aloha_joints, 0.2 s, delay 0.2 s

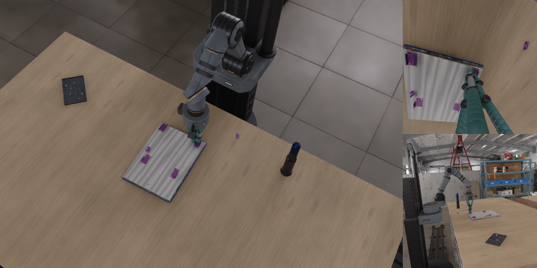R joints -56 58 17 121 -13 49 102, 450 122 41, 1 0 -100, -89 45 0, 5. Torso joints 604. Base. Camera 1207 586 1475, -46 -27 -84, -52 85 2
[-0.977, 1.005, 0.298, 2.107, -0.220, 0.852, 1.780, 0.04, 0.604, 0.000, 0.000, 0.000]

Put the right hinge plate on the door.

[-0.980, 1.014, 0.304, 2.122, -0.202, 0.820, 1.777, 0.04, 0.604, 0.000, 0.000, 0.000]
